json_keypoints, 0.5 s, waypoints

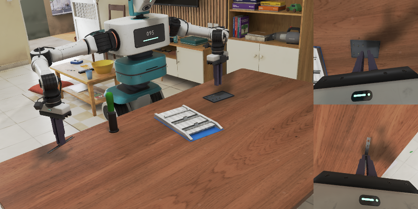R 319 -643 69, 0 0 -100, -93 -36 0, 7. L 378 264 83, 0 0 -100, -4 100 0, 14. Base. Camera 1553 -1097 722, -73 57 -39, 64 76 -7
{"right": {"points": [319.8, -642.9, 189.2, 331.9, -638.4, 69.1, 307.1, -648.0, 69.2]}, "left": {"points": [377.6, 263.8, 202.9, 377.4, 281.2, 83.0, 378.9, 247.3, 82.8]}, "base": [0.0, 0.0, 0.000]}

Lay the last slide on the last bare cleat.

{"right": {"points": [389.8, -547.7, 189.3, 399.8, -545.7, 69.4, 380.4, -550.3, 69.3]}, "left": {"points": [370.6, 227.6, 161.9, 374.2, 242.5, 41.9, 367.6, 212.3, 41.9]}, "base": [-0.1, 0.0, 0.000]}
